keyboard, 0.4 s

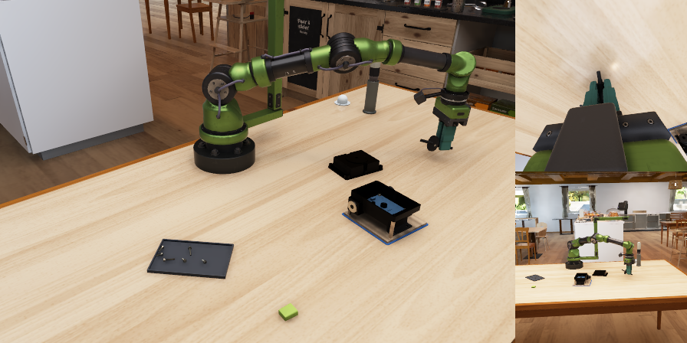R 512 508 1091, 0 100 1, 10 1 -99, 13. Camera 553, 0 48 88, 100 0 0

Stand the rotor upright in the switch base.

> a17 r3 s9 e15 x13
